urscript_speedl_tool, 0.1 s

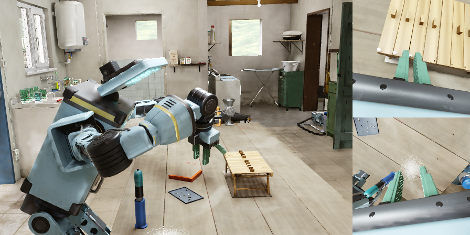R 70 352 1050, -1 94 33, 65 26 -72, 32. L 223 515 1634, 69 72 0, 0 0 -100, 10. Base. Camera 1416, -1 20 98, 100 3 0

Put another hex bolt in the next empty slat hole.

speedl(in_tool([0.000, 0.000, 0.000, 0.00, 0.00, 0.00]), a=5) # right
rq_move(181) # right
speedl(in_tool([0.021, 0.064, -0.127, 0.06, -0.44, 0.24]), a=5) # left
rq_move(231) # left
set_base([0.000, 0.000, 0.00])
